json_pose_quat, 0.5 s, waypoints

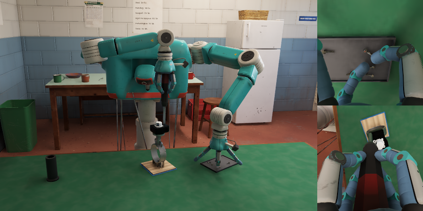R 379 58 334, 0 1 -100, 80 -61 0, 21, tips 0 -17 123, 18 0 122, 0 17 123, -16 0 123. L 437 287 21, 0 0 -100, 97 -24 0, 8, tips 0 11 111, 95 0 110, 0 -11 111, -95 0 110. Base. Camera 1522 -62 587, -96 8 -27, 8 100 1
{"right": {"position": [0.379, 0.058, 0.334], "rotation": [0.004, -0.896, -0.444, -0.002], "gripper": 0.021, "thumb": [0.000, -0.017, 0.123], "index": [0.018, 0.000, 0.122], "middle": [0.000, 0.017, 0.123], "ring": [-0.016, 0.000, 0.123]}, "left": {"position": [0.437, 0.287, 0.021], "rotation": [0.002, 0.786, 0.618, 0.002], "gripper": 0.008, "thumb": [0.000, 0.011, 0.111], "index": [0.095, 0.000, 0.110], "middle": [0.000, -0.011, 0.111], "ring": [-0.095, 0.000, 0.110]}, "base": [0.000, 0.000, 0.000]}

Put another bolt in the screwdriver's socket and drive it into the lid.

{"right": {"position": [0.378, 0.056, 0.369], "rotation": [0.010, -0.893, -0.450, -0.008], "gripper": 0.006, "thumb": [0.000, 0.004, 0.111], "index": [-0.012, -0.001, 0.102], "middle": [0.001, -0.013, 0.102], "ring": [0.014, -0.001, 0.103]}, "left": {"position": [0.436, 0.288, 0.021], "rotation": [-0.003, 0.792, 0.610, 0.001], "index": [0.096, 0.000, 0.109], "ring": [-0.096, 0.000, 0.109]}}
